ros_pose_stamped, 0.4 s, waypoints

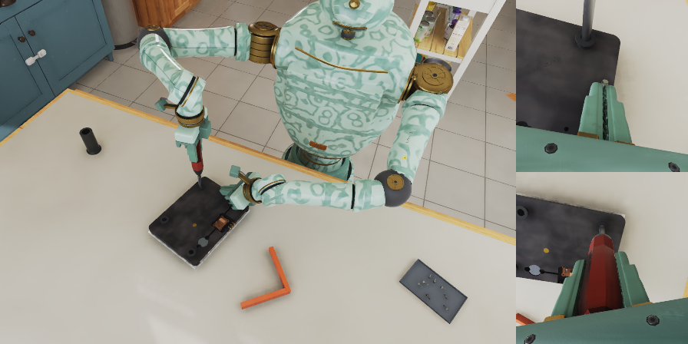R 478 -277 955, 0 0 -100, -98 -18 0, 30. L 464 -200 806, -16 -76 -63, -98 21 0, 2. Base. Camera 1017 98 1671, -59 -21 -78, -39 92 4
right_pose: {position: {x: 0.4784, y: -0.2770, z: 0.9546}, orientation: {x: 0.767, y: -0.642, z: -0.002, w: 0.001}}
right_gripper: {position: 0.0297}
left_pose: {position: {x: 0.4643, y: -0.2002, z: 0.8064}, orientation: {x: 0.568, y: -0.704, z: 0.270, w: 0.331}}
left_gripper: {position: 0.0021}
base: {forward: 0.0000, left: 0.0000, turn_left: 0.000}

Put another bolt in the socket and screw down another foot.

right_pose: {position: {x: 0.4787, y: -0.2522, z: 1.0032}, orientation: {x: 0.766, y: -0.642, z: -0.002, w: 0.000}}
right_gripper: {position: 0.0196}
left_pose: {position: {x: 0.4648, y: -0.1948, z: 0.8274}, orientation: {x: 0.562, y: -0.696, z: 0.282, w: 0.346}}
left_gripper: {position: 0.0041}
